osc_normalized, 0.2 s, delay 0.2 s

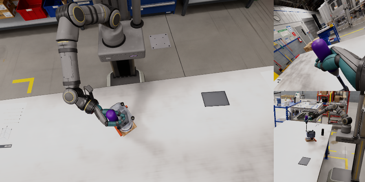R 607 44 289, -7 96 -26, 100 5 -6, 0, tips 13 38 103, 17 51 104, 3 43 104. Base. Camera 801 108 870, -46 0 -89, 9 100 -4

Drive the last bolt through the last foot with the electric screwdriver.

[0.002, 0.003, -0.009, 0.000, 0.000, 0.000, 1.00, 0.000, 0.000, 0.000, 0.000, 0.000, 0.000, 0.000, 0.000, 0.000, 0.000, 0.000, 0.000]
